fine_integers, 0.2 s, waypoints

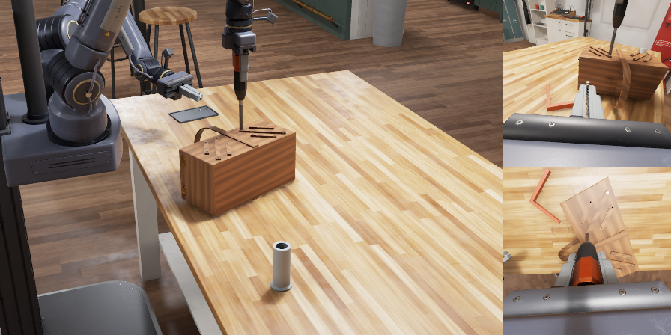R 489 -160 1076, 1 0 -100, 5 -100 0, 32. L 435 89 936, 49 -85 -18, -87 -50 0, 2. Base. Camera -83 -1859 1673, 30 85 -44, 94 -34 -1
48863,-15975,107565,-31382,-796,-102,3159,43514,8913,93606,17467,-10061,14579,179,0,0,0

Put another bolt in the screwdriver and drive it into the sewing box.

48765,-15845,109006,-31381,-787,-26,67,43482,8913,93609,17467,-10062,14582,31,0,-16,-2
